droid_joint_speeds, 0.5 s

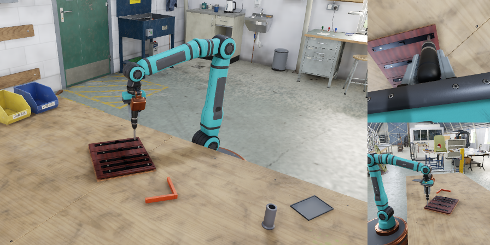R joints 24 -10 113 0 76 -78, 506 -198 171, 0 0 -100, -81 59 0, 32. Base. Camera 1671 808 858, -77 -47 -43, -54 84 5

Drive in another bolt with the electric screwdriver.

[0.00, -0.01, -0.01, 0.00, 0.02, 0.00, 1.00, 0.000, 0.000, 0.000]
